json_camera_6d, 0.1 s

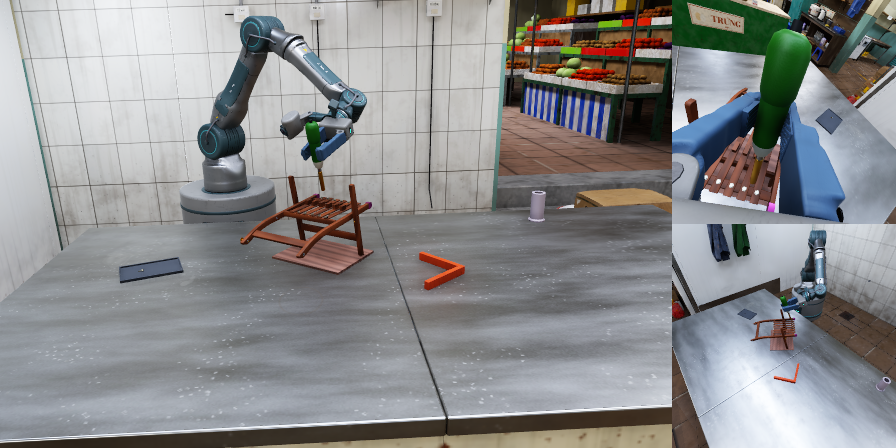R -71 -180 1374, -46 62 -64, -87 -17 46, 25. Base. Camera 534, -3 -95 -32
{"arm": {"position": [-0.071, -0.180, 1.374], "rotation": [-0.176, -0.766, -0.618, -0.872, -0.170, 0.459], "gripper": 0.025}, "base": [0.000, 0.000, 0.000]}

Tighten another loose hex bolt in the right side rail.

{"arm": {"position": [-0.060, -0.195, 1.385], "rotation": [-0.126, -0.854, -0.504, -0.842, -0.177, 0.509], "gripper": 0.000}, "base": [0.000, 0.000, 0.000]}
